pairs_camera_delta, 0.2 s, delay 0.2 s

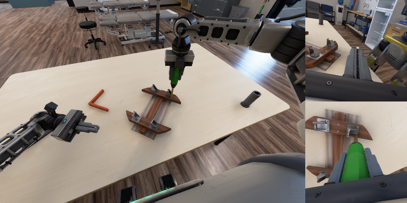R 108 -117 524, 0 65 76, 100 2 -2, 33. L -215 101 403, 99 13 -9, -16 76 -64, 2. Base. Head -15 50. Camera 519, 0 -64 -77

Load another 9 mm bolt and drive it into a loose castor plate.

R: position x=+0 y=+3 z=+4 rotation rx=-0.1 ry=+0.0 rz=+0.1 grip=-10 | L: position x=+2 y=+0 z=+0 rotation rx=-0.2 ry=+0.1 rz=-0.3 grip=-2 | base forward=+0 left=+0 turn_left=+0.0
